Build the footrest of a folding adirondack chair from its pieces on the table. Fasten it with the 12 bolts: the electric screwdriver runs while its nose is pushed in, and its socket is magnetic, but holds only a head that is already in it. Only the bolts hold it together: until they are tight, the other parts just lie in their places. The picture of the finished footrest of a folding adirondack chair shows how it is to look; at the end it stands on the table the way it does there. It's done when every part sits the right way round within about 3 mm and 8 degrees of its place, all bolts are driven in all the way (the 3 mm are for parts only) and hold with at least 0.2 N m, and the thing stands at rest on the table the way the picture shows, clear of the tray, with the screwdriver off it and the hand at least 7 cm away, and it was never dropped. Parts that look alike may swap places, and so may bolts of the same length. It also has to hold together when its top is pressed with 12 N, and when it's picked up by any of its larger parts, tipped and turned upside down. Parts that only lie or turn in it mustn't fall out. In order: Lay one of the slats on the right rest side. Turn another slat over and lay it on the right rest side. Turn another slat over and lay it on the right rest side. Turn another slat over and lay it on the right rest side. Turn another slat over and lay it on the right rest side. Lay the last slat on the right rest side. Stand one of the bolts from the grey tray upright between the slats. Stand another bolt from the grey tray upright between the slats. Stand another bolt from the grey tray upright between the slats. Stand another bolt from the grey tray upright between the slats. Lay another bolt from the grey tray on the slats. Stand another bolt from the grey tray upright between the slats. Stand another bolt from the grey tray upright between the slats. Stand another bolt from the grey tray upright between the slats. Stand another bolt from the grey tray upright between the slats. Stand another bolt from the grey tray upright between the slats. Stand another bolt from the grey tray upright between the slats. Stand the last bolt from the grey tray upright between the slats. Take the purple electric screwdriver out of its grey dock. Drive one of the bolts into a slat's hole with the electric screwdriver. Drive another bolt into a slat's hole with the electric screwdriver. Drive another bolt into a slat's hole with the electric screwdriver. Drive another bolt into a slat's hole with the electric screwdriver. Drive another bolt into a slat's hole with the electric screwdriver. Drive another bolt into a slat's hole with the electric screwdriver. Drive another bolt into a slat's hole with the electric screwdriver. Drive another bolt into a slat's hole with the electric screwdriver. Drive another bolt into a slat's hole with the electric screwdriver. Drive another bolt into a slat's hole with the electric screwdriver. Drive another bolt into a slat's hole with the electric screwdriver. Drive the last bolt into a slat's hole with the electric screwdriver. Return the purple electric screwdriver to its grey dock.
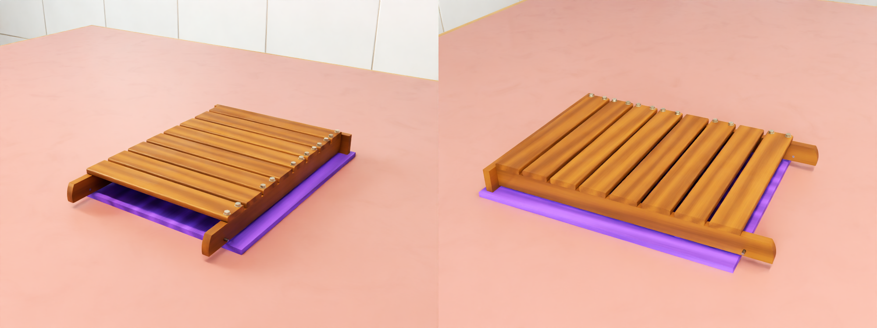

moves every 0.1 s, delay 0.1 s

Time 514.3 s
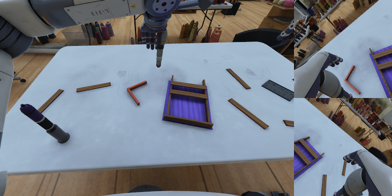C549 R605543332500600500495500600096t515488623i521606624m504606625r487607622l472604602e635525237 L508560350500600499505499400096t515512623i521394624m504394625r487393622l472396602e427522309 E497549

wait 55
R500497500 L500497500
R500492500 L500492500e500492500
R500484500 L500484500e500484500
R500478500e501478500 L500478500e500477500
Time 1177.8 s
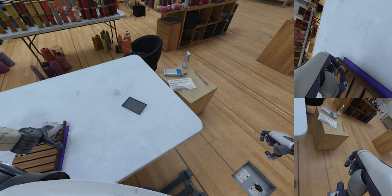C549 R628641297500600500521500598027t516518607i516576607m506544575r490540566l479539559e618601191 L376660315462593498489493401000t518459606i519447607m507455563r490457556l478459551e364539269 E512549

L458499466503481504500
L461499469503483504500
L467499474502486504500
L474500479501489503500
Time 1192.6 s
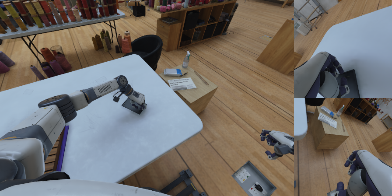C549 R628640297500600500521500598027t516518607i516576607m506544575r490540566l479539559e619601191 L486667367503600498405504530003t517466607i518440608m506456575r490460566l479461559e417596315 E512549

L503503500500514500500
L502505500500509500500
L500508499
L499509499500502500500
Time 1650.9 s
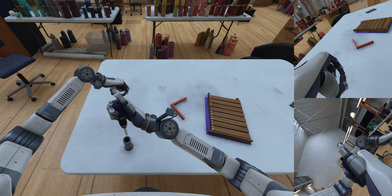C549 R464582301413475457460482590000t567595578i521535576m505534573r489532569l471545571e585627266 L465625358531595491425519437000t518459606i520448607m507455562r490457556l478458551e388603277 E500549

L472469471510487494500
L473475471509487496500
L474484472506487498500
L475492472504488500500
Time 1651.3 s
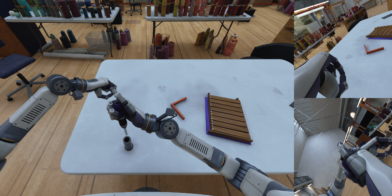C549 R464582301413475457460482590000t567595578i521535576m505534573r489532569l471545571e584627266 L454614347537592511439533428000t518459606i520448607m507455562r490457556l478458551e374598258 E500549

L475499472502489502500
L475506473500490504500
L476514473497490506500
L477522474494490509500
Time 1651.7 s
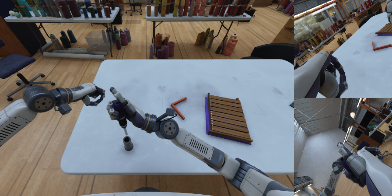C549 R464582301413475457460482590000t567595578i521535576m505534573r489532569l471545571e584627266 L445613338532593518449533421000t518459606i520448607m507455562r490457556l478458551e366589246 E500549

L477529475492491510500
L475535475491491512500
L475537475491491512500
L478534477491492511500
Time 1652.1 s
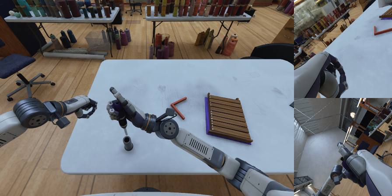C549 R464582301413475457460482590000t567595578i521535576m505534573r489532569l471545571e584627266 L435624328518598512456519412000t518459606i520448607m507455562r490457556l478458551e362580237 E500549

L481529480492493509500
L484522485494495507500
L488515489495496506500
L492510492
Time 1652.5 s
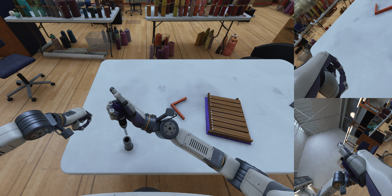C549 R464582301413475457460482590000t567595578i521535576m505534573r489532569l471545571e584627266 L426637319504600503464504407000t518459606i520448607m507455562r490457556l478458551e361576233 E500549

L496506495498498502500
L497504497499499502500
hold
hold
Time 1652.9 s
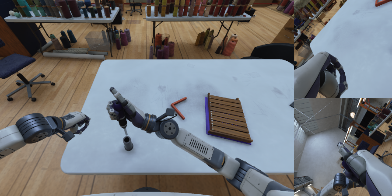C549 R464582301413475457460482590000t567595578i521535576m505534573r489532569l471545571e584627266 L424639317500600500466500406000t518459606i520448607m507455562r490457556l478458551e361576233 E500549

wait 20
R500501500
R499507500
R497515499
R497522499
